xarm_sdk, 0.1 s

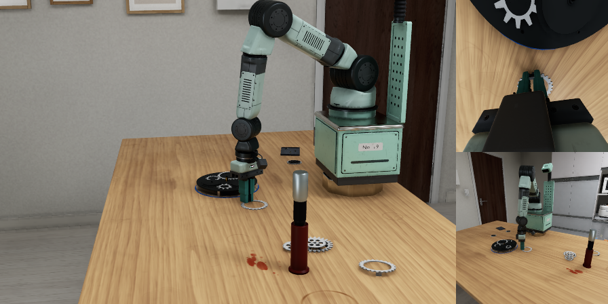R 369 81 16, 1 0 -100, -84 -55 0, 11. Camera 613 1656 594, -11 -96 -26, -99 12 -2
arm.set_servo_cartesian([369.2, 81.3, 15.7, -179.9, -0.4, -56.7])
arm.set_gripper_position(100)

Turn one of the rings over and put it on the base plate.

arm.set_servo_cartesian([369.2, 81.3, 17.2, -179.9, -0.3, -56.7])
arm.set_gripper_position(0)
